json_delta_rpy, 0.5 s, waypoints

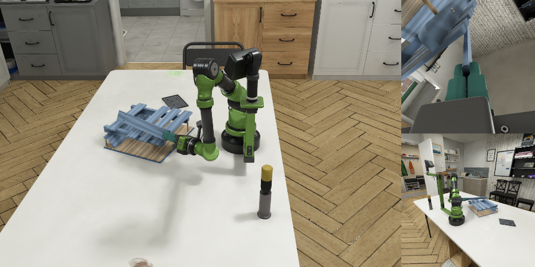R 296 141 128, 83 -55 0, 48 73 49, 6. Camera 27 1501 971, 8 -85 -52, -100 -8 -3

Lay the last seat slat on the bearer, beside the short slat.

{"arm": {"position": {"x": 0.3, "y": -0.3, "z": 0.6}, "rotation": {"roll": -46.8, "pitch": 25.5, "yaw": -11.8}, "grip": 0.00}}
